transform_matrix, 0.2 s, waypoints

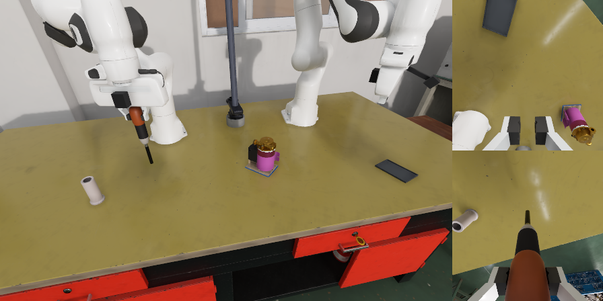R 463 -379 305, 2 1 -100, 34 94 2, 34. L 500 371 291, 0 0 -100, 63 -78 0, 14. Camera 1067 -222 563, -82 12 -56, 18 98 -4
right matrix: -0.941 0.337 0.017 0.463 0.337 0.941 0.011 -0.379 -0.013 0.016 -1.000 0.305; gripper: 0.034
left matrix: 0.778 0.628 0.005 0.500 0.628 -0.778 0.001 0.371 0.004 0.002 -1.000 0.291; gripper: 0.014

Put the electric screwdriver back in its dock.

right matrix: -0.940 0.341 0.018 0.462 0.341 0.940 0.007 -0.433 -0.014 0.012 -1.000 0.312; gripper: 0.028
left matrix: 0.778 0.628 0.005 0.500 0.628 -0.778 0.002 0.371 0.005 0.002 -1.000 0.292
